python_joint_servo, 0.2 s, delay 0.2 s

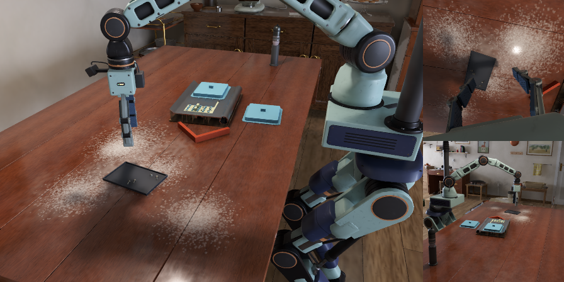R joints -26 52 2 64 -1 64 3, 596 282 115, 0 0 -100, 42 -91 0, 100. Torso joints 305. Base. Camera 109 996 554, 29 -82 -49, -94 -33 0
arm.servo_j([-0.448, 0.901, 0.027, 1.121, -0.024, 1.124, 0.045])
arm.gripper.move(0.100)
torso.move(0.305)
base.move(0.000, 0.000, 0.000)

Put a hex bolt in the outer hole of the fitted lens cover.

arm.servo_j([-0.448, 0.900, 0.027, 1.122, -0.024, 1.123, 0.044])
base.move(0.000, 0.039, 0.001)
